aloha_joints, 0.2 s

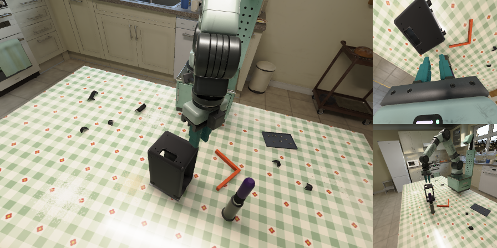R joints -4 24 7 108 -4 48 -43, 441 49 288, 0 0 -100, -83 56 0, 24. Camera 764 76 651, -70 -14 -70, -28 95 9
[-0.074, 0.418, 0.127, 1.887, -0.063, 0.842, -0.743, 0.26]

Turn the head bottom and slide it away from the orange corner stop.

[0.040, 0.463, 0.158, 1.853, -0.096, 0.833, -1.011, 0.26]
